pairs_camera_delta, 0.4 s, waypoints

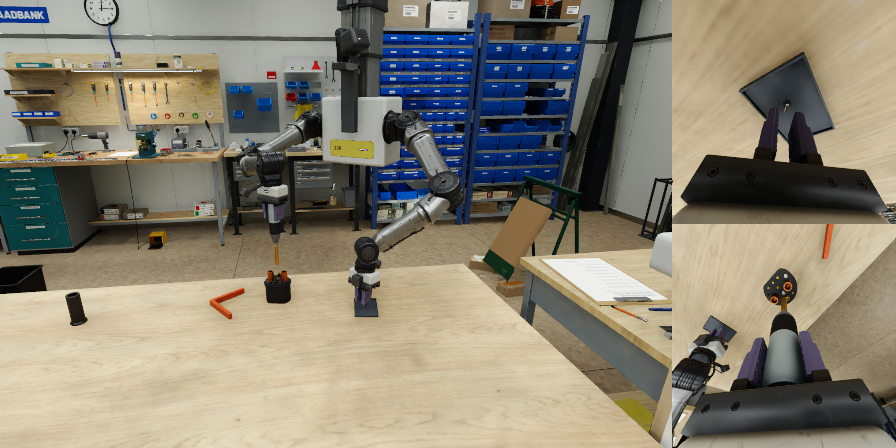R -207 -30 1302, 1 95 32, -80 -19 57, 37. L 91 251 1317, -5 96 26, 75 21 -63, 16. Base. Camera 689, -1 -95 -32

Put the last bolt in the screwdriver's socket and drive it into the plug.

R: position x=+0 y=-1 z=-1 grip=-37 | L: position x=-3 y=+10 z=-1 rotation rx=-1.2 ry=-0.5 rz=+0.4 grip=+10
